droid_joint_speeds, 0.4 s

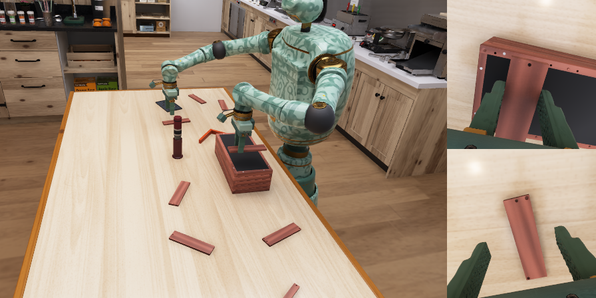R joints 77 39 -84 63 -128 92 -11, 577 -323 838, 0 0 -100, 14 -99 0, 72. L joints 84 59 -87 124 -134 105 31, 392 246 933, 0 0 -100, -3 -100 0, 37. Torso joints 327. Base. Camera 786 1293 1575, -26 -82 -51, -96 26 7

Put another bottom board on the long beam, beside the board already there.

[-0.04, 0.03, 0.00, 0.04, -0.01, -0.03, 0.03, 0.42, -0.03, 0.03, -0.01, 0.00, -0.01, -0.03, -0.01, 0.69, 0.000, 0.000, 0.000, 0.000]
